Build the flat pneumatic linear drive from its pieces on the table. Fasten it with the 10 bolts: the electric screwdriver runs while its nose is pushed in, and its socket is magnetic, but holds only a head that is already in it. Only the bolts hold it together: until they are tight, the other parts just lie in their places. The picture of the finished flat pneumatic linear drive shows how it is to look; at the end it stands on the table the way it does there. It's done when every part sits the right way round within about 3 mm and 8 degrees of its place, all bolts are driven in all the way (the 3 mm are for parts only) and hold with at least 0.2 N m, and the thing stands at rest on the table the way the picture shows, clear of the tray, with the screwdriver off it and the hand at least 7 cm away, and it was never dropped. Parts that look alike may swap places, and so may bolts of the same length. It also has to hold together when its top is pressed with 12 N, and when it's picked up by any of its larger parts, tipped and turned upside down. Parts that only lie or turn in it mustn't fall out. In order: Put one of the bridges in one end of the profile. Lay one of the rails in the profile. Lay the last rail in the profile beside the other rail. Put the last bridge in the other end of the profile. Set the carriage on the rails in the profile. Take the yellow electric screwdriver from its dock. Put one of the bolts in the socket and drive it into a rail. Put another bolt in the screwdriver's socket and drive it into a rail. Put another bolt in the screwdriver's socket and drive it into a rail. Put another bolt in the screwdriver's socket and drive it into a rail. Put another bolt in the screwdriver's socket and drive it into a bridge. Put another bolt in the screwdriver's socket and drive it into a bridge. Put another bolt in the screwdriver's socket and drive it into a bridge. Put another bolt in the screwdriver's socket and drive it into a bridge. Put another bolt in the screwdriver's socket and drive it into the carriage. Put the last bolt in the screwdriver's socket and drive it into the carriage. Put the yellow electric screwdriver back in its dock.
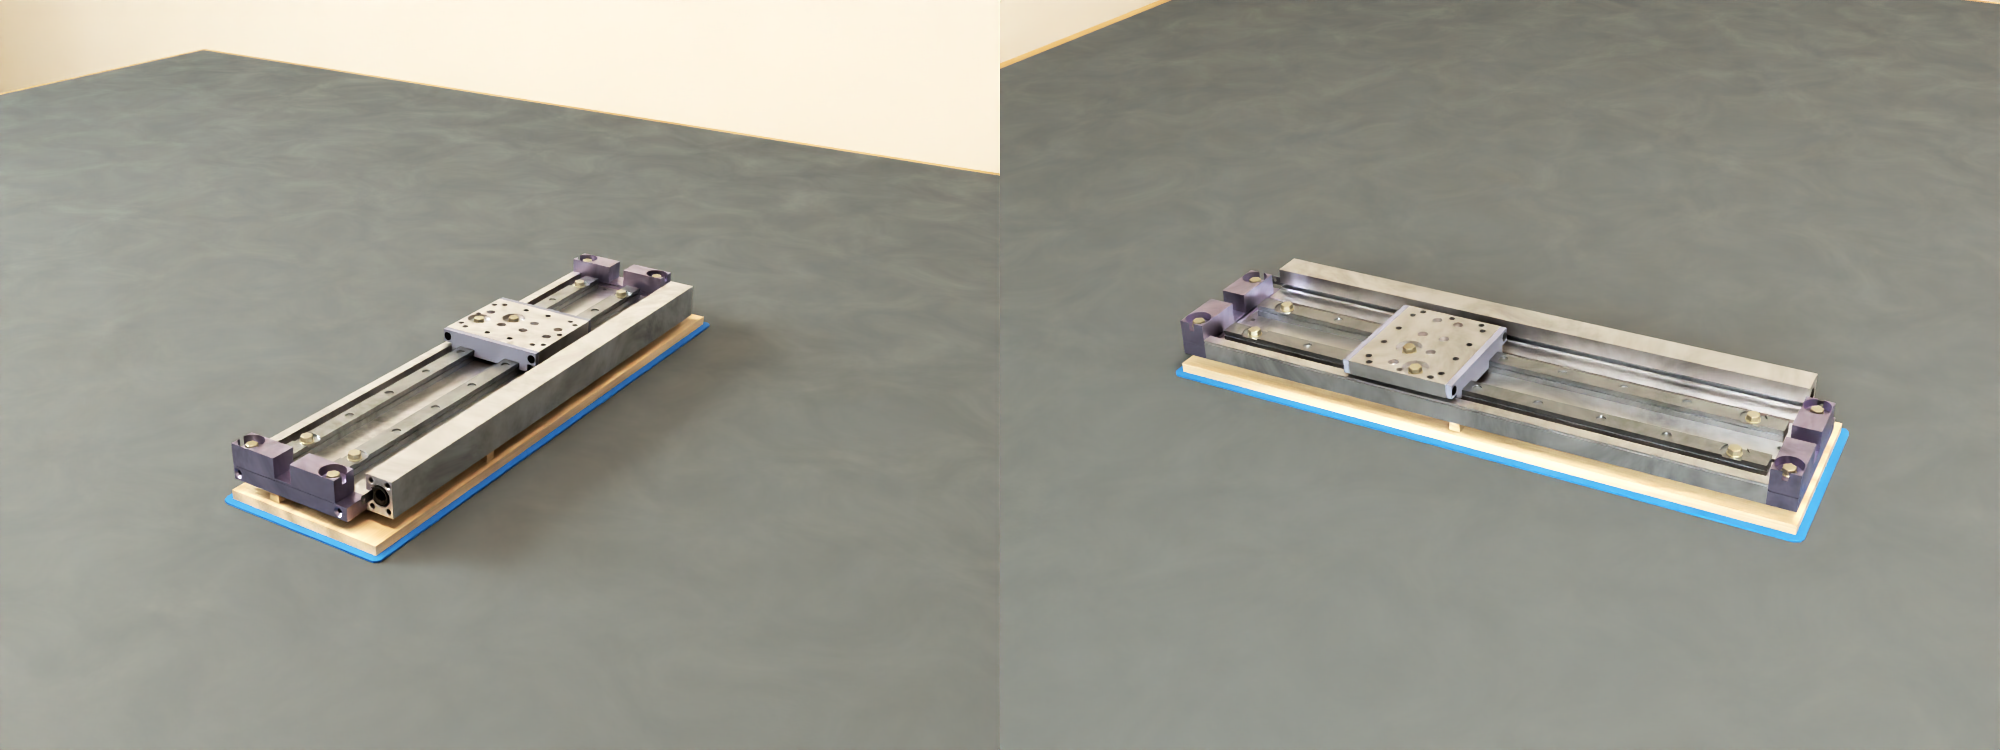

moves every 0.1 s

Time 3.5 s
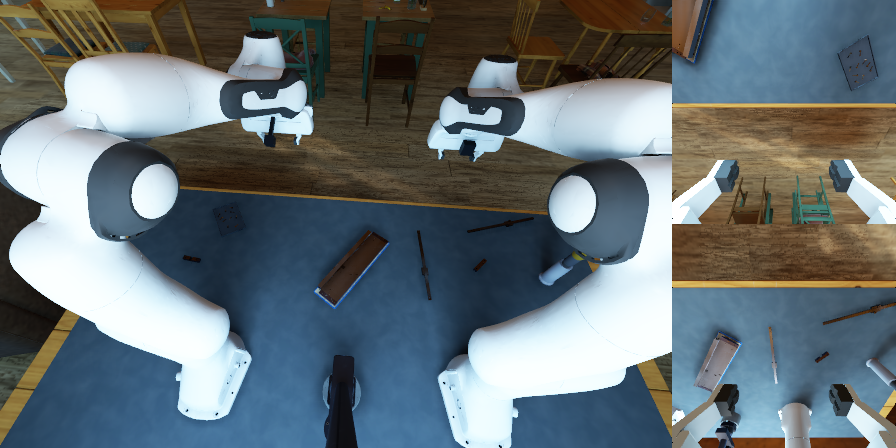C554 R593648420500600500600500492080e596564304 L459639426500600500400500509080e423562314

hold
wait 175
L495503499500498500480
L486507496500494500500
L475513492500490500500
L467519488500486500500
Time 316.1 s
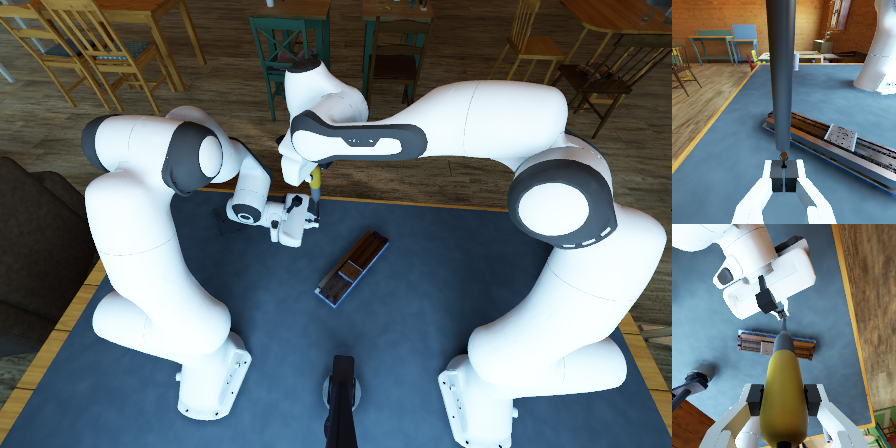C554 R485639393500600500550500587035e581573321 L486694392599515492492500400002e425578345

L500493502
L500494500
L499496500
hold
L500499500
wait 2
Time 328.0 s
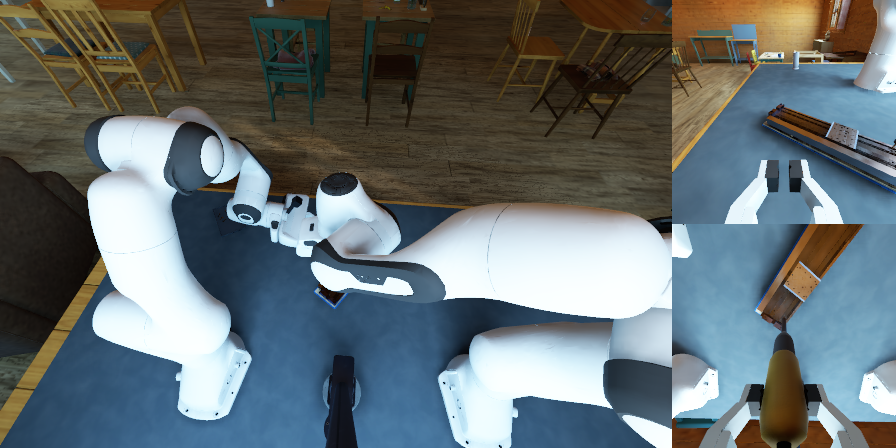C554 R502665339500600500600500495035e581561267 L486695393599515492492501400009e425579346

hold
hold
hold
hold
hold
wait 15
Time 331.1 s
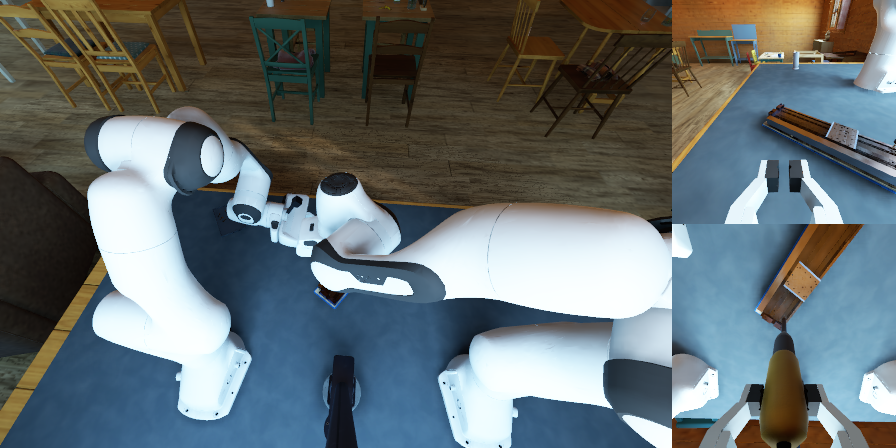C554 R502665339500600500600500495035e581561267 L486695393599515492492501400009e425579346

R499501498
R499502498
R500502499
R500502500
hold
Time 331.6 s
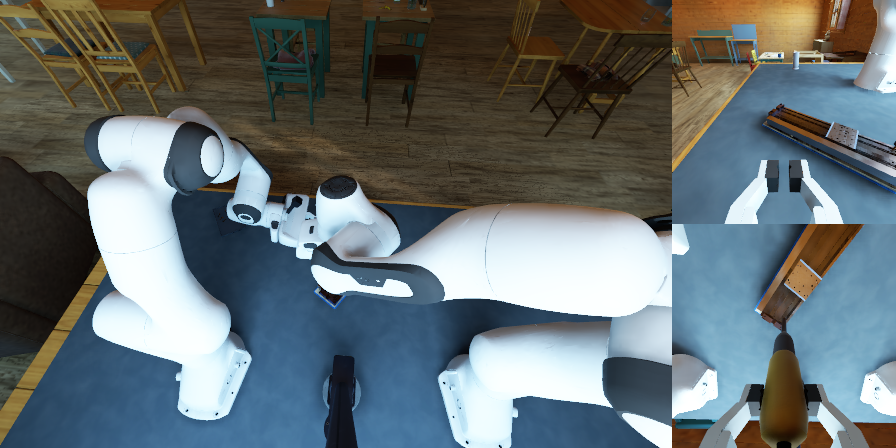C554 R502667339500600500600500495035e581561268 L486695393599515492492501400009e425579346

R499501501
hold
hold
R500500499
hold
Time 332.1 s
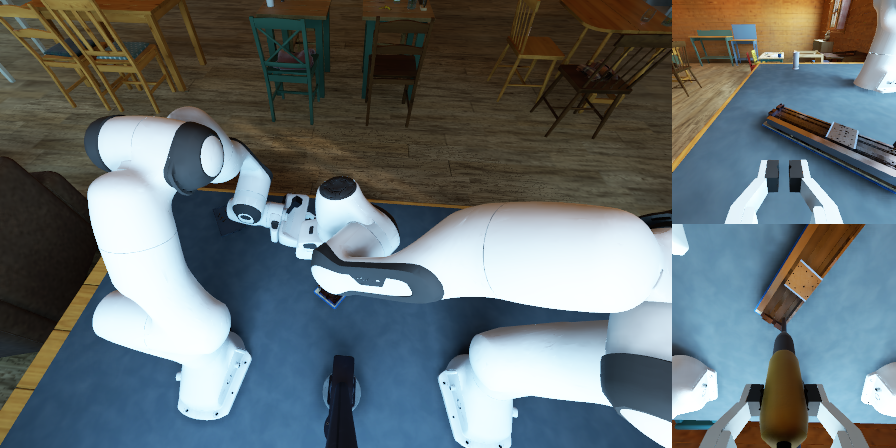C554 R502667339500600500600500495035e581561269 L486695393599515492492501400009e425579346

hold
hold
hold
hold
hold
hold
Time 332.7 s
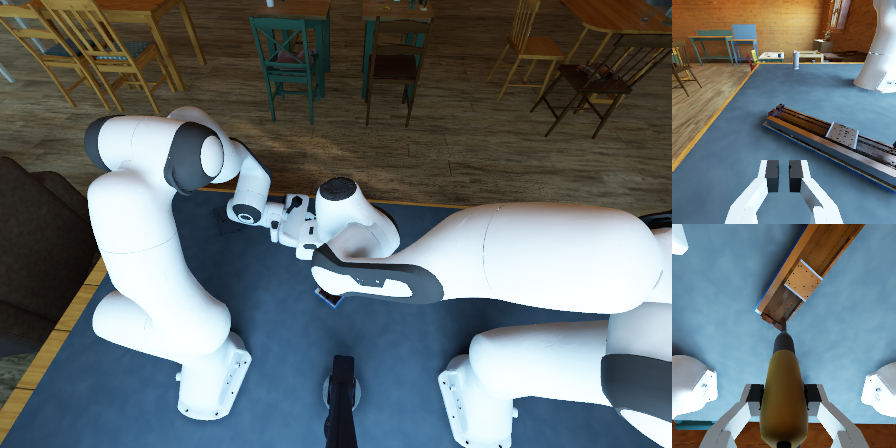C554 R502668339500600500600500495035e581561269 L486695393599515492492501400009e425579346

hold
hold
R499500500 L496500501
R499502500 L486499503
R500504500 L477499505502500501500
R500504500 L471499507507502503500
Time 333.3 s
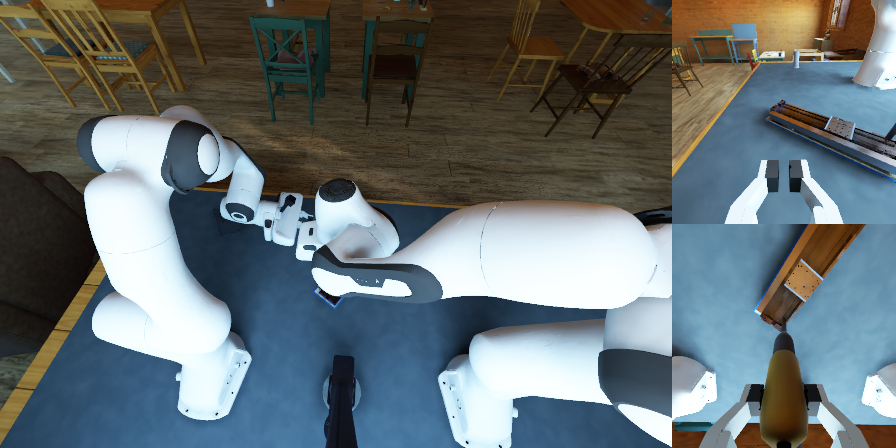C554 R502669339500600500600500495035e580561270 L479695394598516492492503400009e423579346

L470500507514503506500
R499501500 L470503509522505509500
R500501500 L473505509527507511500
R500502500 L473507511528509512500
R500503500 L473507512528511512500
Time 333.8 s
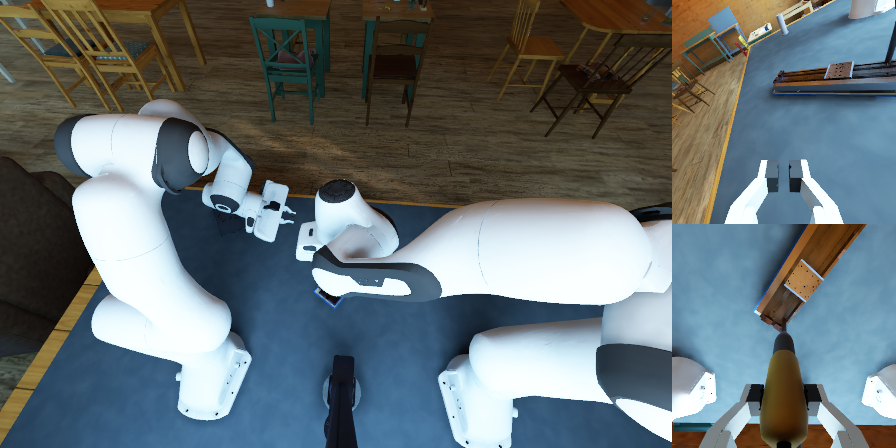C554 R502670339500600500600500495035e580561271 L463697399592537492476542413009e420576342

R500503500 L473508512527512513500
R500503500 L474507512527513513500
L474507511526514513500
R501503500 L475507510524516513500
L475507510524517513500
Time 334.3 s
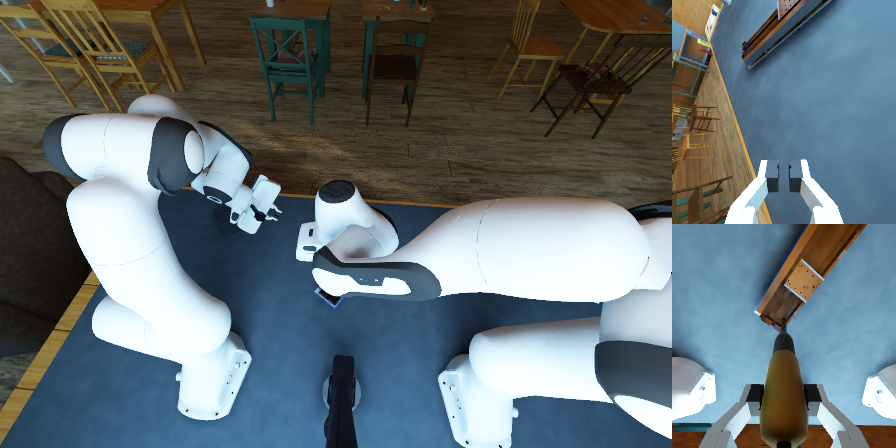C554 R502670339500600500600500495035e580561271 L449701405579561493444567451009e419574339

L474507511523518513500
L473507510522519513500
L473507511521520513500
R500503499 L473508512520521513500
L473508513518522513500
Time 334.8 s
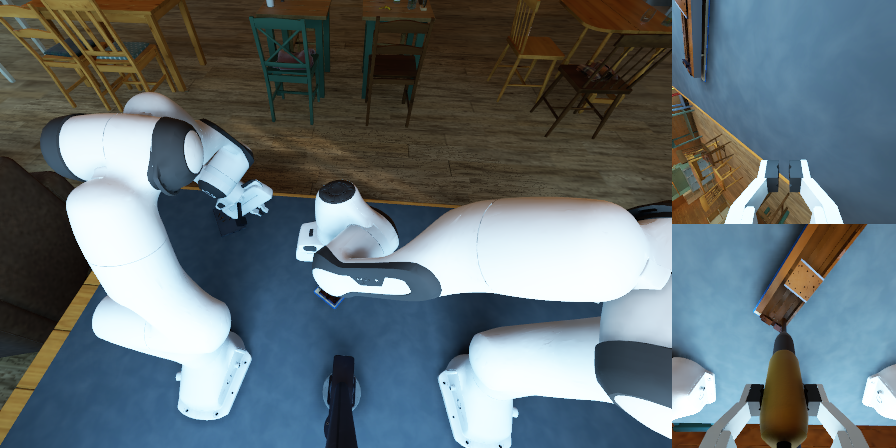C554 R502670339500600500600500495035e580561271 L434705411560580495420560505009e419573339

L473507512517523514500
R501503500 L473506512516524514500e505502503
L473507511515525514500
L473508511513526514500
L473507512512526514500
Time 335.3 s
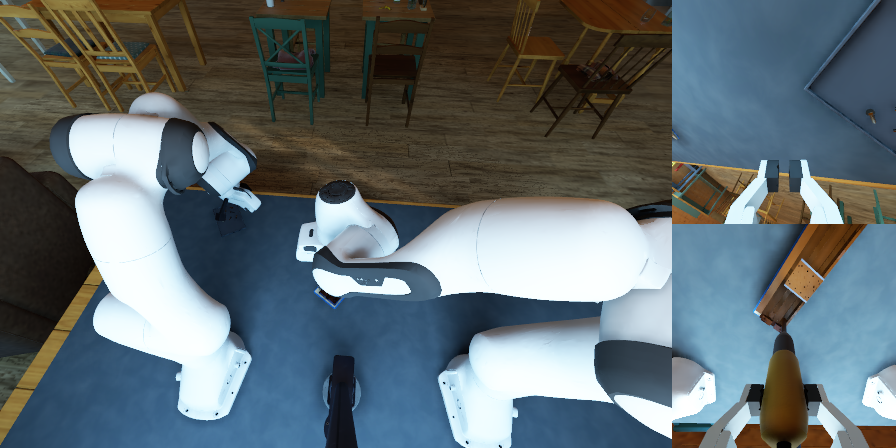C554 R502670339500600500600500495035e580561271 L419709417536593497423531556009e420575341

R500503500 L473506513510527514500
L473506513509527514500
L473508513507527514500
R500503499 L473508513506528514500
L476510512505526514500
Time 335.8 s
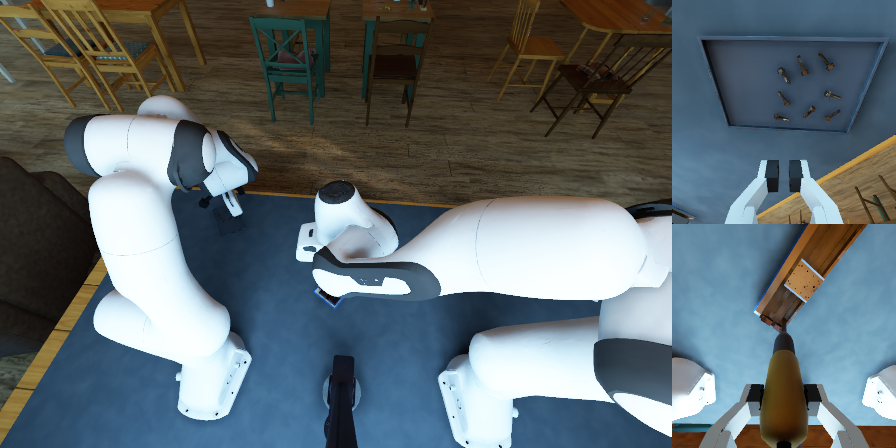C554 R502670339500600500600500495035e580561272 L404712424510599499458506591009e421578345

L481514510503520511500
R501503500 L487517508501514508500
L492518503
R500503500 L497515501
L499508499
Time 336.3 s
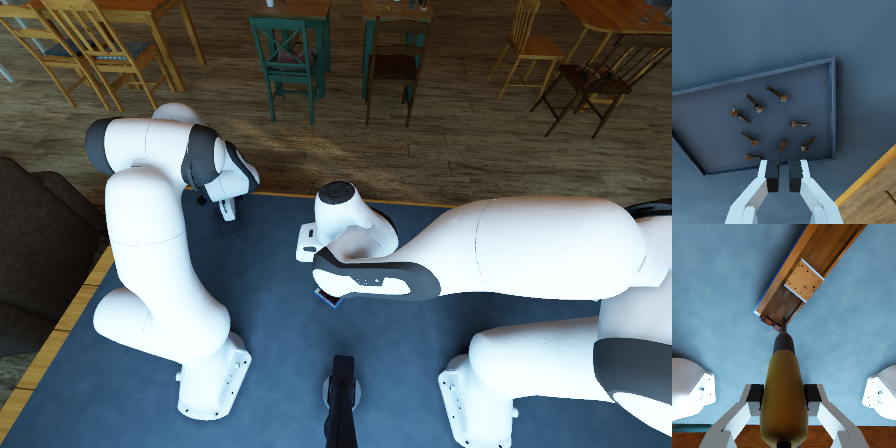C554 R502671339500600500600499495035e580561272 L399720426500600499474501596009e421584352

hold
R501503499 L500500500
hold
hold
R500503500
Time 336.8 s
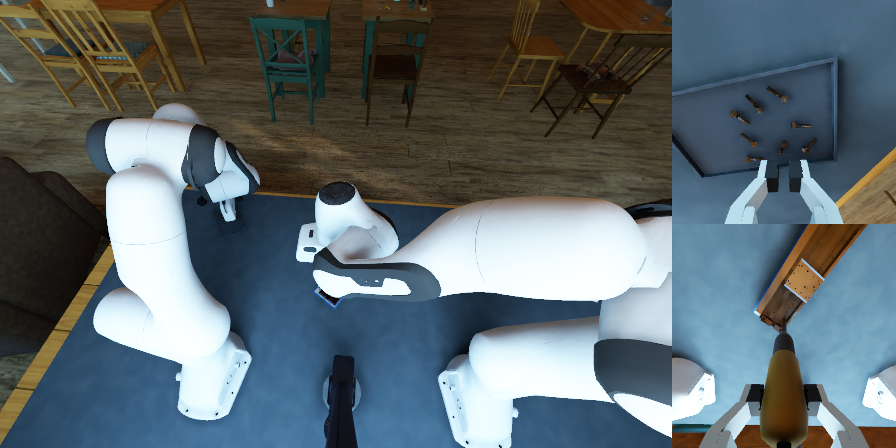C554 R502671339500600500600500495035e580561272 L399720426500600499474501596009e421585352

hold
hold
R501504500
hold
R500503500
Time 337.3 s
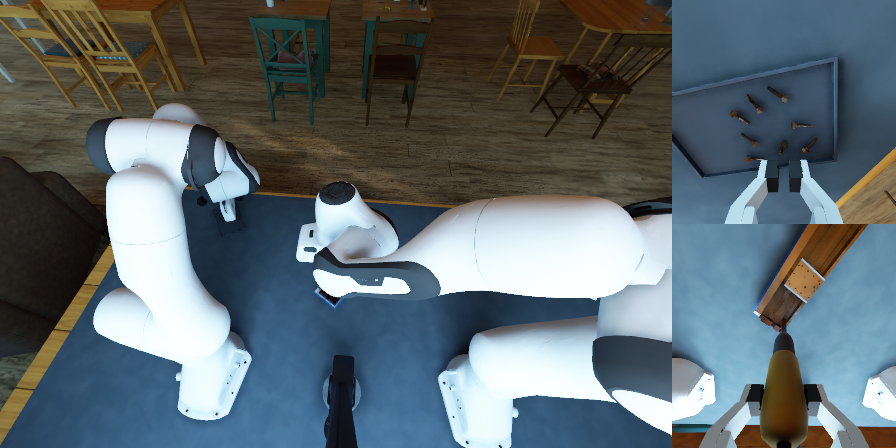C554 R502671339500600500600500495035e580561272 L399720426500600499473501596009e421585352

hold
R500503499
hold
hold
hold
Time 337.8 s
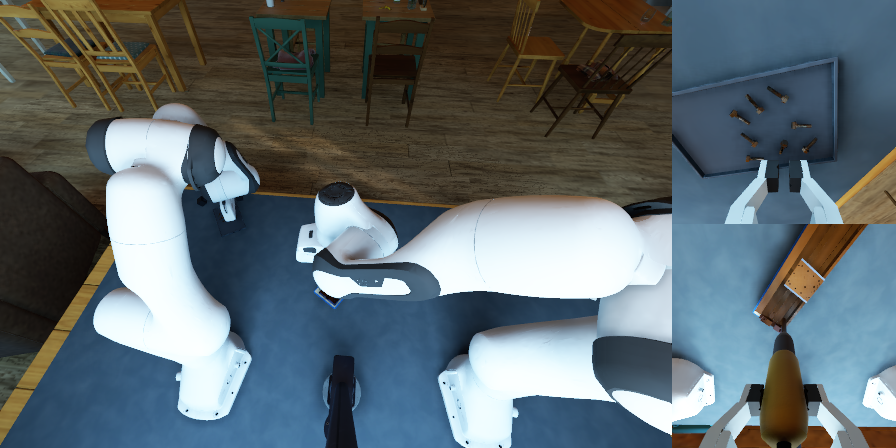C554 R502671339501600500600499495035e580561272 L399720426500600499473501596009e421585352

hold
hold
R500503500
hold
hold
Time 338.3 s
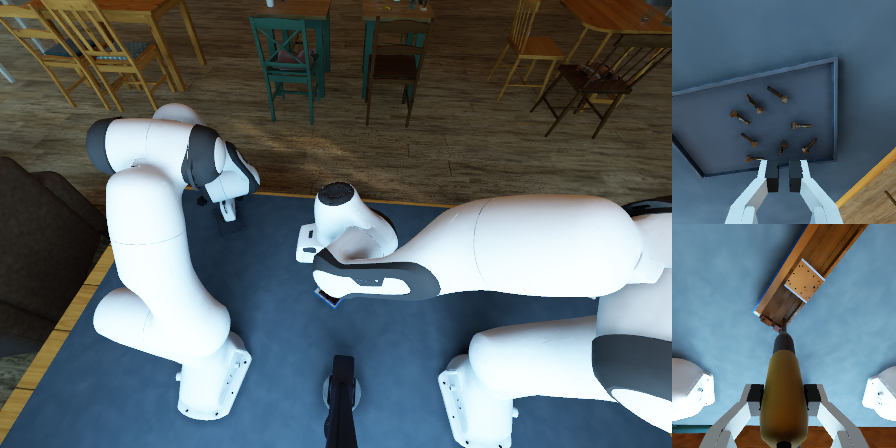C554 R502671339501600500600499495035e580561273 L399720426500600499473501596009e421585352

hold
hold
hold
hold
hold
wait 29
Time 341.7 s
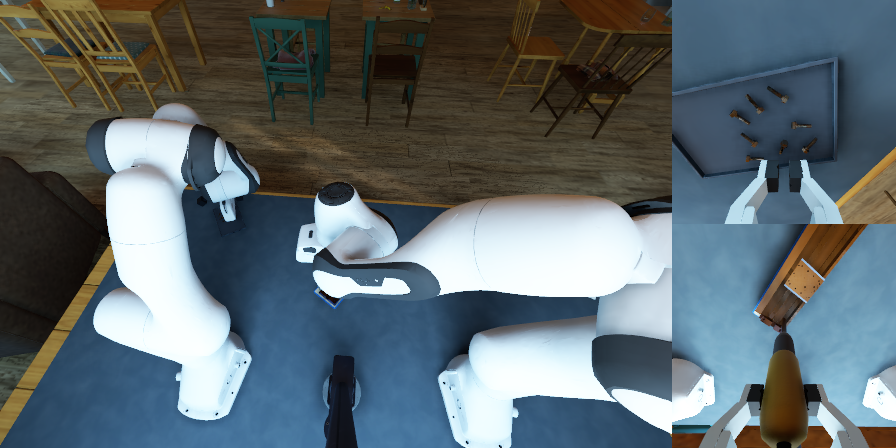C554 R502671339501600500600499495035e580561273 L399720426500600499473501596009e421585352

hold
hold
hold
hold
hold
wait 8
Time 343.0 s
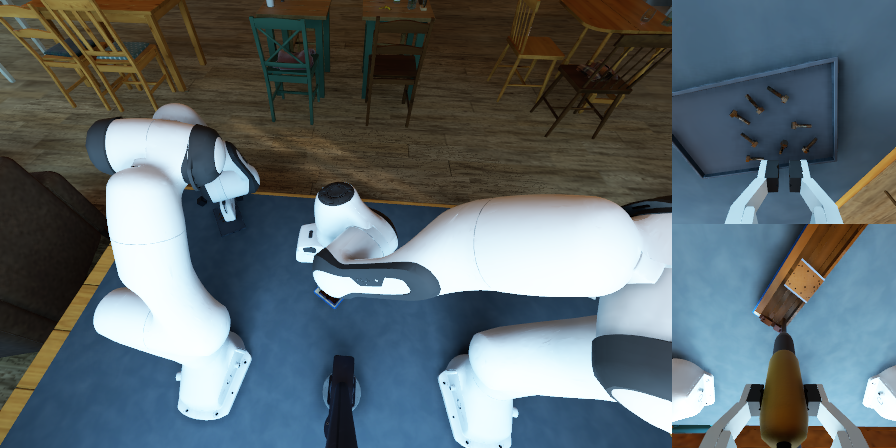C554 R501671339501600500600499495035e580561273 L399720426500600499473501596009e421585352

hold
hold
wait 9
L500500500500501500500
R501500499 L500502500500503500500
R501496499 L501505499500505500500
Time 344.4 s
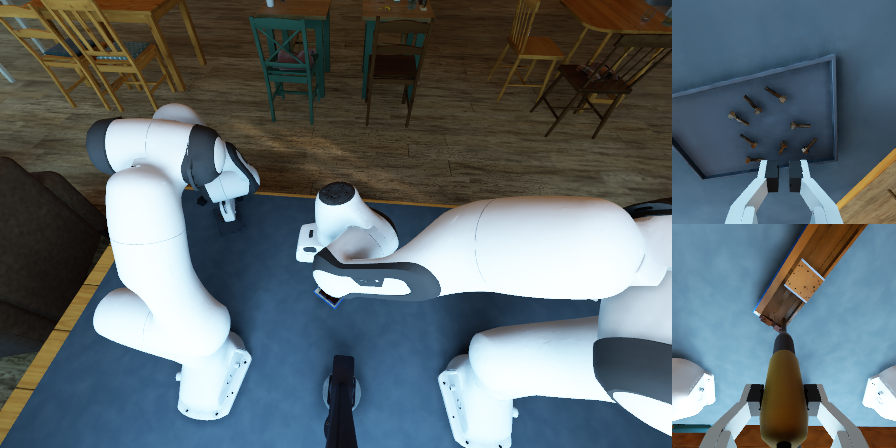C554 R502671339500600500600500495035e580561272 L399721426500600499477501597009e421585352

R500491499 L501506499500505500500
R500485500 L500505500
R499476502 L499503500
R499470504 L500502499
R497469514 L500502499
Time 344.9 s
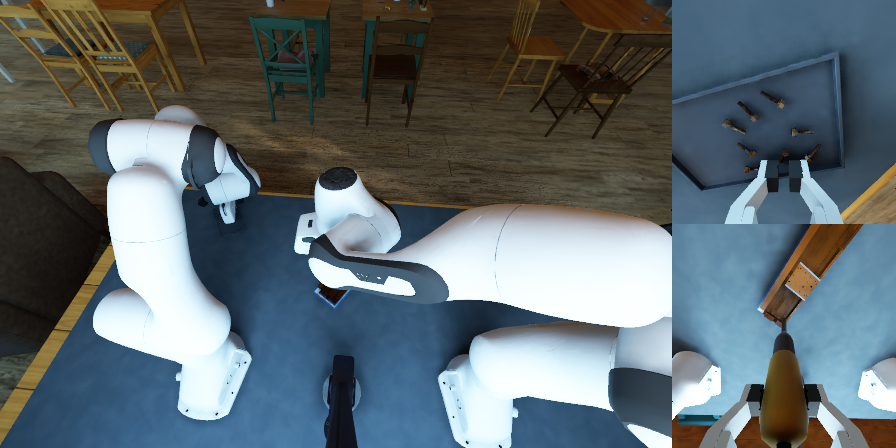C554 R501660340500600500600500495035e582562265 L399723426500600499480501598009e421586353

R495473528 L500503500e504503502
R495478539 L500504500
R495480544 L500502500500500500491
R493482547
R491483548500500501500
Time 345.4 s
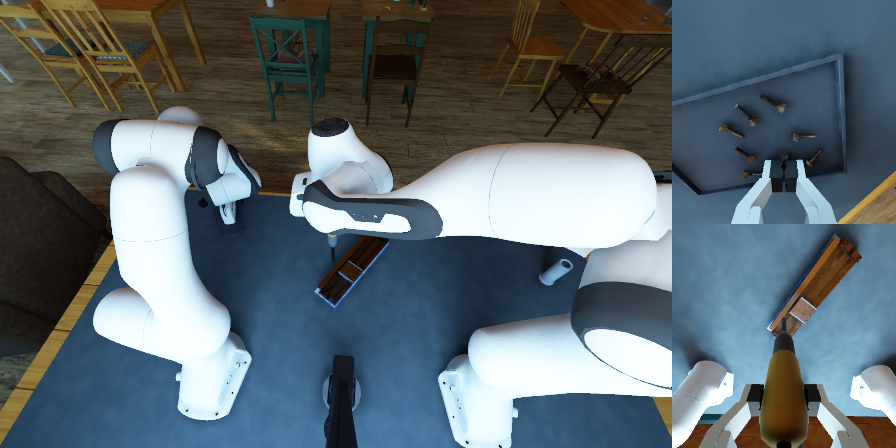C554 R498649362500600499600500495035e581561281 L399724426500600500480500598002e421587354

R490483548
R491481547
R492481548 L500501500
R492483547
R488488539
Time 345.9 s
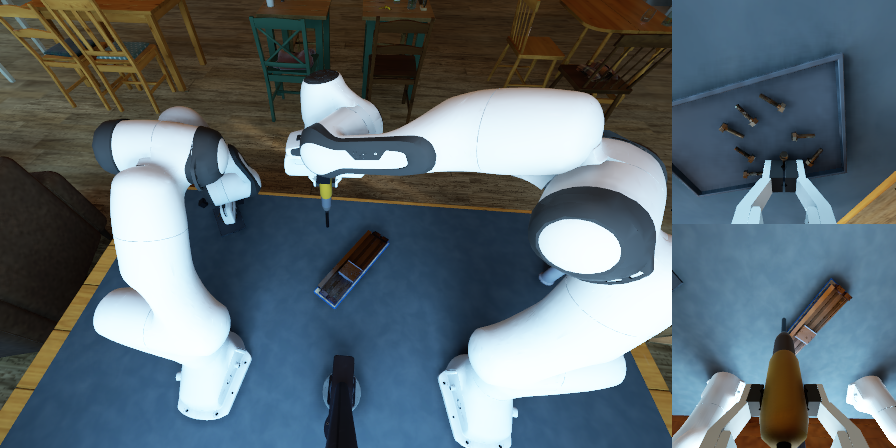C554 R493640387500600499600500495035e581566306 L399724426500600500480500598002e422587354

R482492527
R479496514
R482499506
R488499501
hold
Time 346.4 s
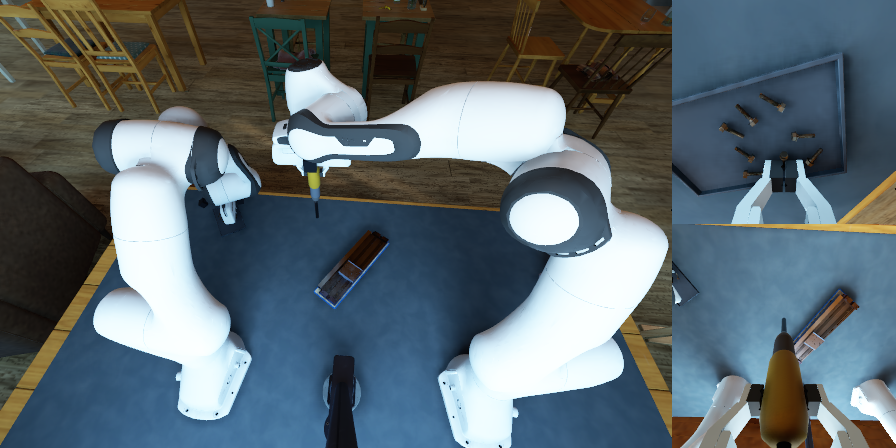C554 R485639393500600499600500495035e578572318 L399724426500600500480500598002e422587354

R499499500
hold
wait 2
L500500500
L501492500
L502482499
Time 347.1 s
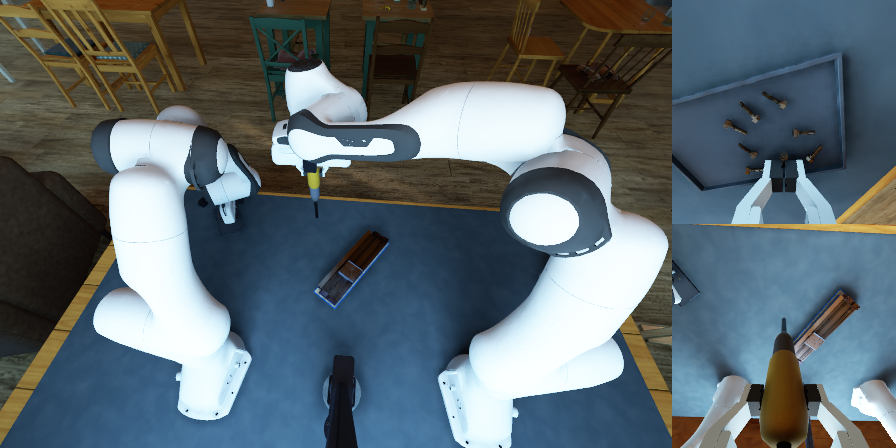C554 R485639393499600499600500495035e578572318 L399723426500600499480501598002e422586353

L506476498500497499500
L511478495499493496500
L516482494498485492500
L518485491497477488500
L521488490495473487500
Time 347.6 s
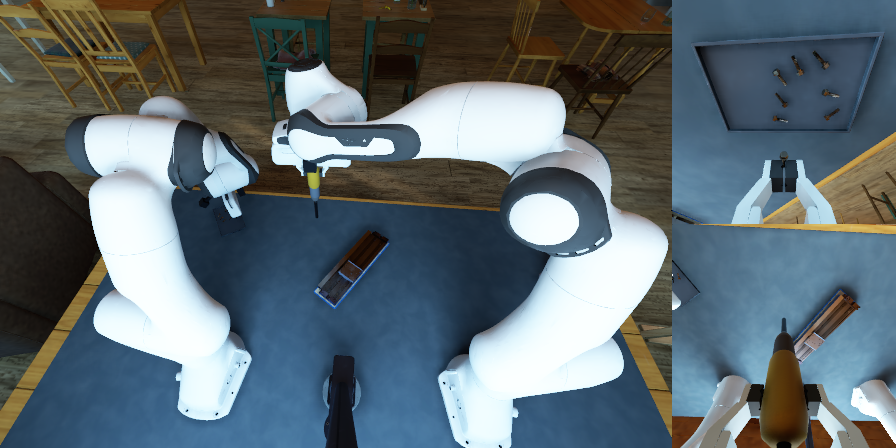C554 R485639393499600499600501495035e578572318 L406712422514599499454507589002e421579345

L523491489494472486500
L527494488492472486500
R500499500 L527495489491473486500
L528494489489474486500
L526494488488474486500
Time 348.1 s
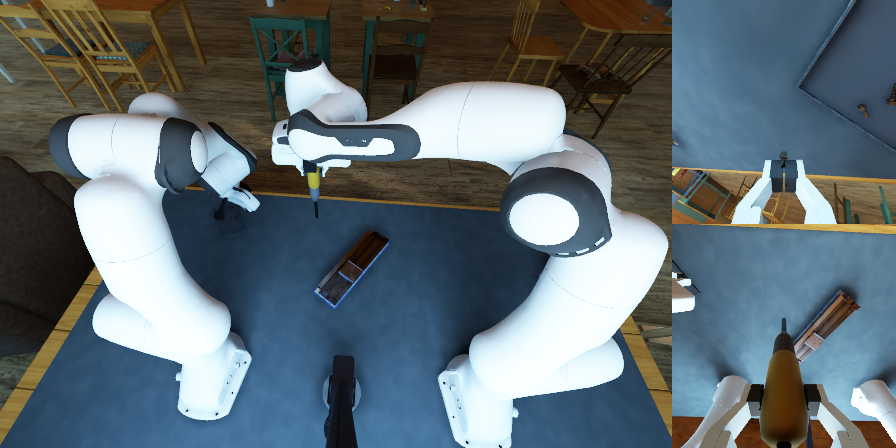C554 R485639393499600499600501495035e578572318 L421708416539592497422535551002e420575341

L525493487486474487500
L525493487485475487500
L526493488484476486500
L527493489483477486500
L528494490481478487500
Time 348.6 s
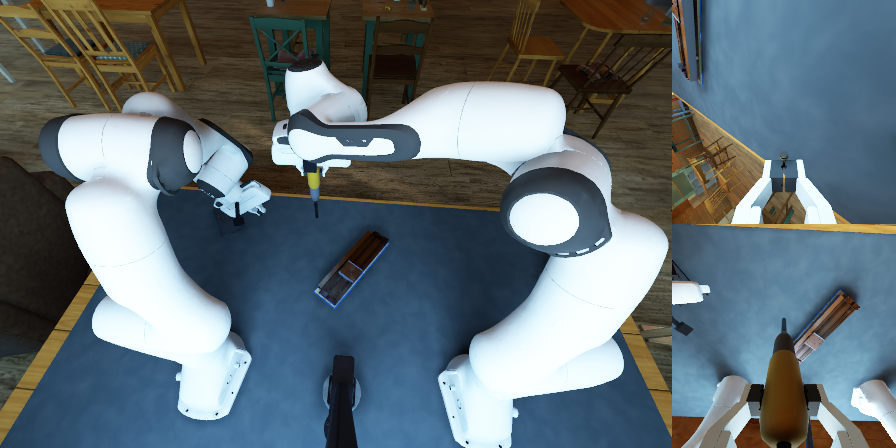C554 R485639393499600499600501495035e578572318 L435704410562578495422562499002e419573338

L528494490480479487500
L526494490479480487500
L524494489478481487500
L524494488477482488500
L524494488476483488500
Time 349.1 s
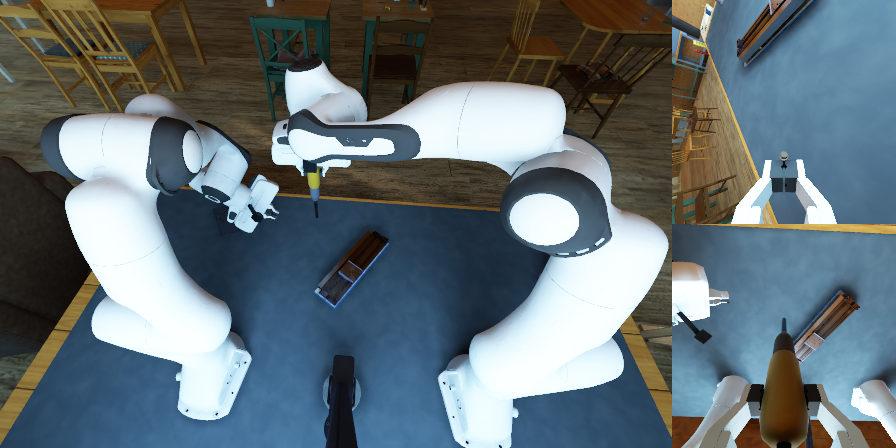C554 R485639393499600499600501495035e578572318 L449701404580559494447566446002e419574339

L525493488476485488500
L525492488475486487500
L526492488474487487500
L526493488473488488500e504505507
L526495488472490488500
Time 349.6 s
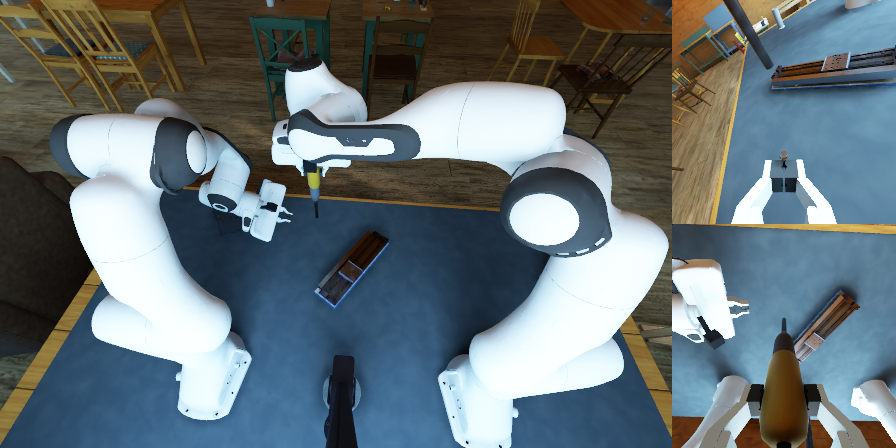C554 R485639393499600499600501495035e578572318 L463697398593536493479537410002e419575341

L527496488472492488500
L527496489473493488500
L527495491475494489500
L527496493484497493500
L528498495494499497500
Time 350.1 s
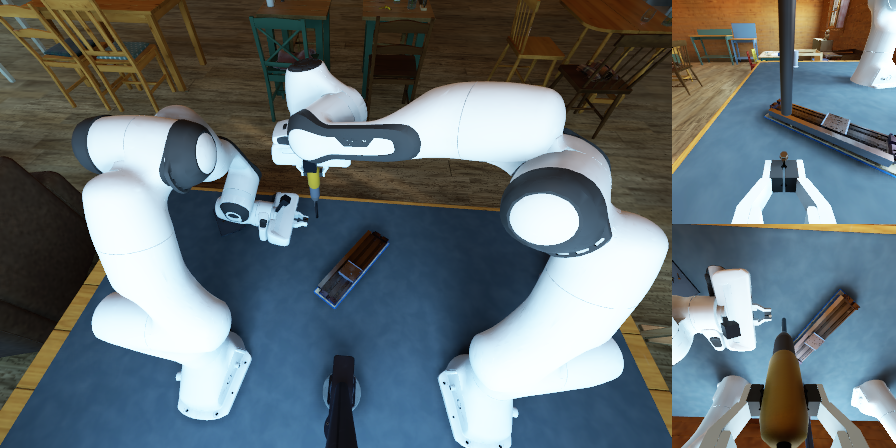C554 R485639393499600499600501495035e578572318 L478695393598515492492500400002e421579345

L526499496
L520499497
L512500499
hold
hold
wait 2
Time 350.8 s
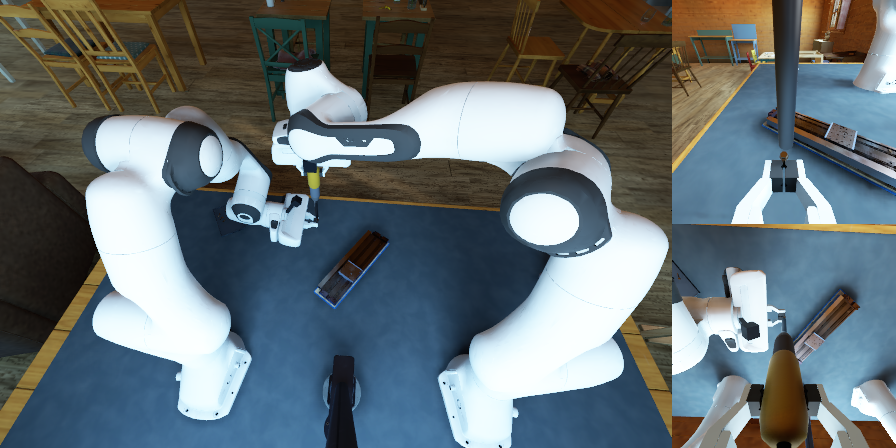C554 R485639393499600499600501495035e578572318 L486694393599515492492500400002e425579345

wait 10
L500499500
L500497499
L500495499
L499494500
L499495500
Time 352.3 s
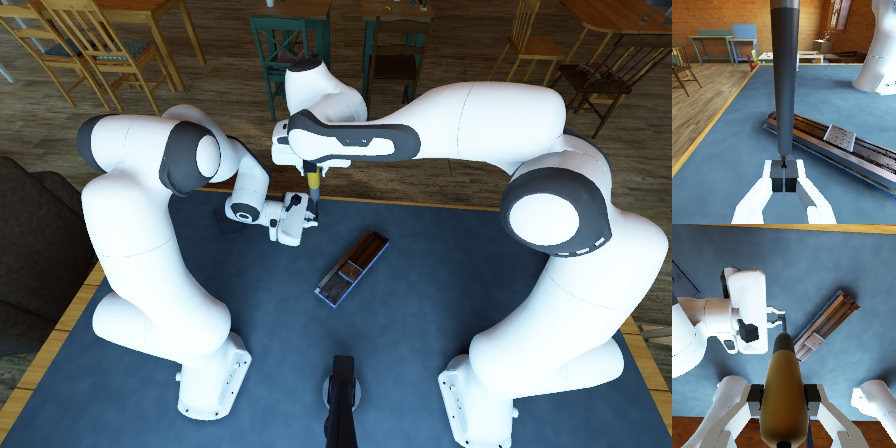C554 R485639393499600499600501495035e578572318 L485692393599515492492500400002e424578344

L499496499
hold
L500499500
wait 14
L500499500
hold
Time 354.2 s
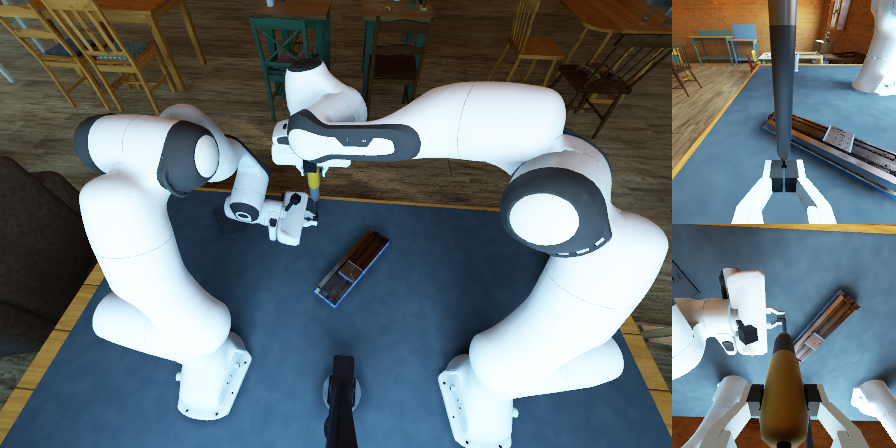C554 R485639393499600499600501495035e578572318 L485691392599515492492500400002e424577343

L500499500
L499499500
hold
L499500500
L500500499
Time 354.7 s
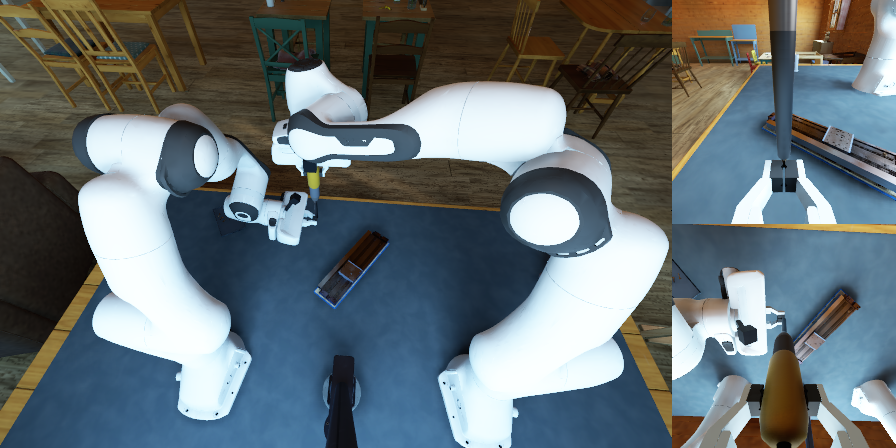C554 R485639393499600499600501495035e578572318 L485691392598515492492500400002e424577342

hold
hold
L501499501
hold
R500499500500499500500 L500499500
R500500500500493500500
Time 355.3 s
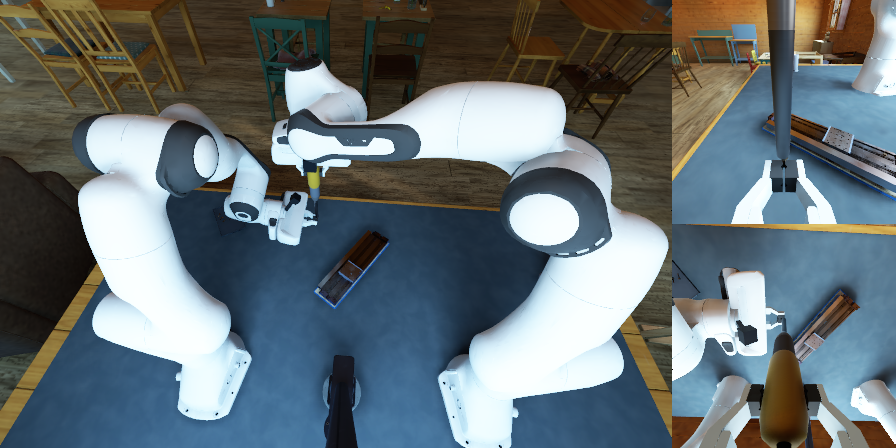C554 R485639393500600499600500496035e578572318 L485691392598515492492500400002e424576342

R500500500500486500500e504502504
R501500500500482500500
R501500500500481500500
R500499500500481500500
R499499500500481499500
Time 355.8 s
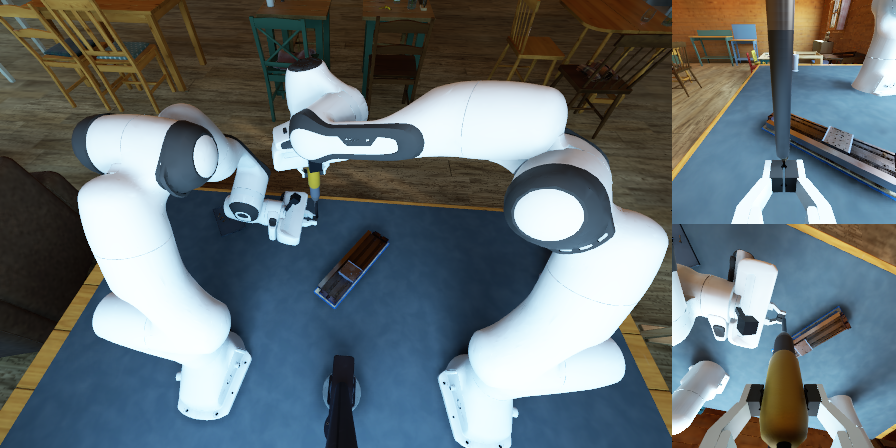C554 R485639393499600499596501528035e579573319 L485691392598515492492500400002e424576342

R499499500500482499500
R499499499500482500500
R500499500500482501500
R500499500500481500500
R500499500500482500500
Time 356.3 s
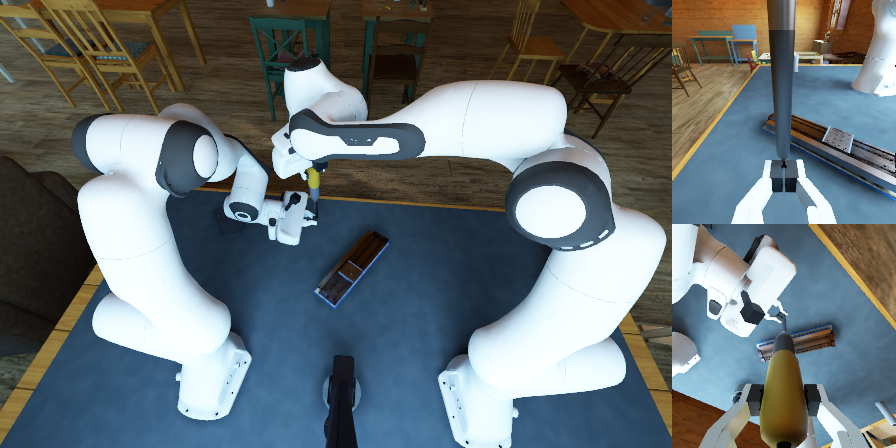C554 R485639393500600499580500560035e580573320 L485691392599515492492500400002e424576342

R500499499500482500500
R500499499500482500500
R500499500500482500500
R500499501500482500500
R500499501500483500500
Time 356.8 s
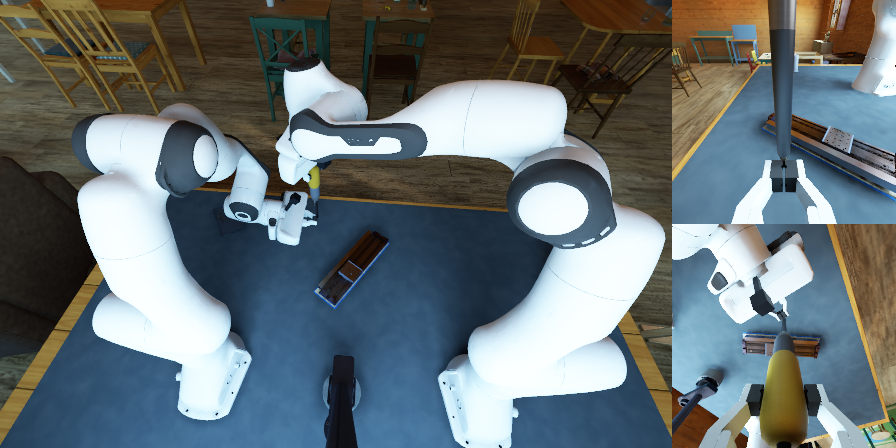C554 R485638392500600499557500582035e581574321 L485691392599515492492500400002e424576342

hold
R500500500500501500500
hold
hold
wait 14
L500500500
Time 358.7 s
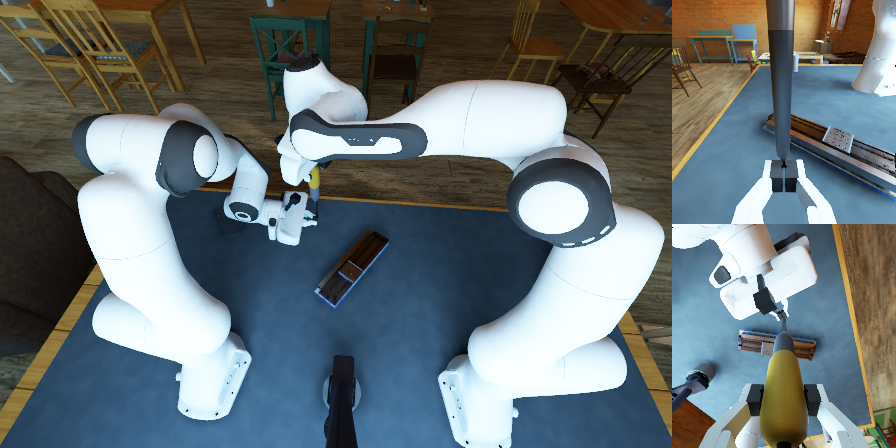C554 R485639393500600499550500587035e581574322 L485691392598515492492500400002e424576342

R500499500500504500500
R500499500500509500500
R500499500500513500500
R499499500500513500500e500501501
R500499500500513500500
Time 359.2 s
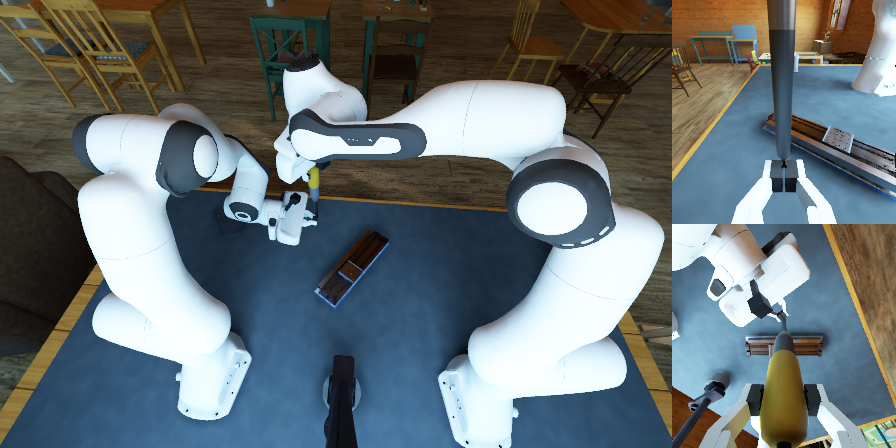C554 R484639393500600499565500576035e580574321 L485691392599515492492500400002e424576342

R501499500500513500500
R500499499500514500500
R499499500500514500500
R500499501500513500500
R501499501500513500500
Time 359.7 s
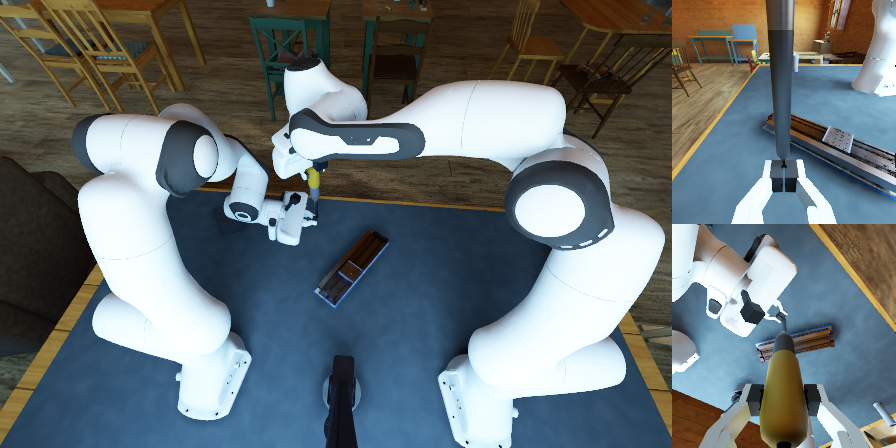C554 R485639393500600499583501556035e580573321 L485691392599515492492500400002e424576342

R500499500500513500500
R500499499500513500500
R500499499500513500500
R500499499500514500500
R500500500500514500500
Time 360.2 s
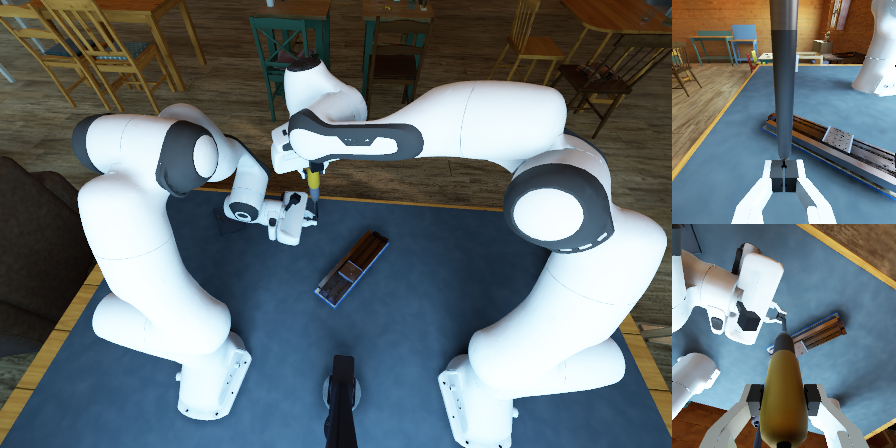C554 R485639393500600499595501533035e579573319 L485691392599515492492500400002e424576342

R500499500500513500500
R500499500500513500500
R500499500500514500500
R500500500500514500500
R500499500500513500500
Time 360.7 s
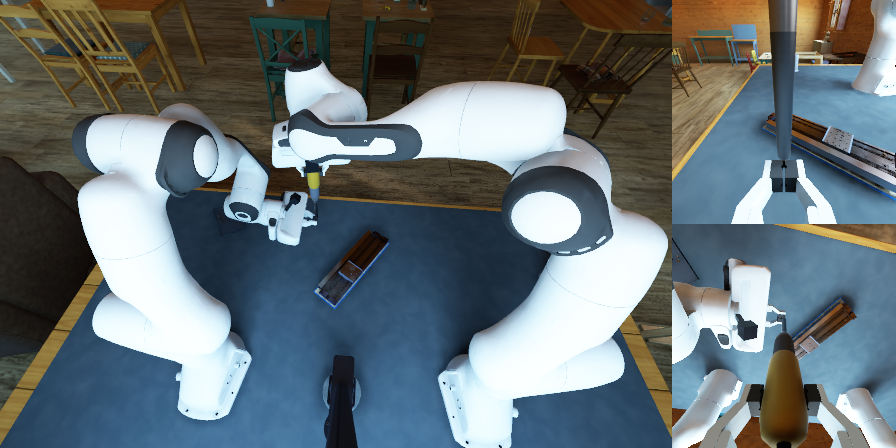C554 R485639393499600499600501507035e578572318 L485691392598515492492500400002e424576342

R500499500500513500500
R500499500500513500500
R500499500500508500500
R500499501500500500500 L500499501
R500499501500496500500
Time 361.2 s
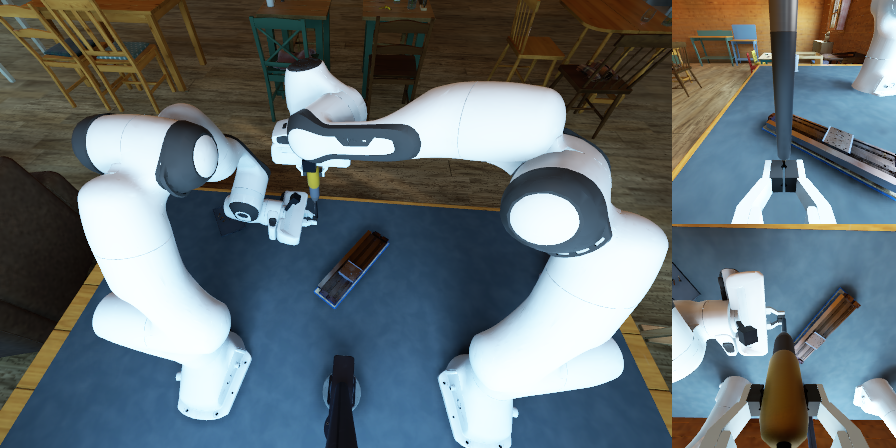C554 R485639393499600499600501494035e578572318 L485691392598515492492500400002e424576342

L500499500
hold
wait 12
L500501500
L500503500
L499506500
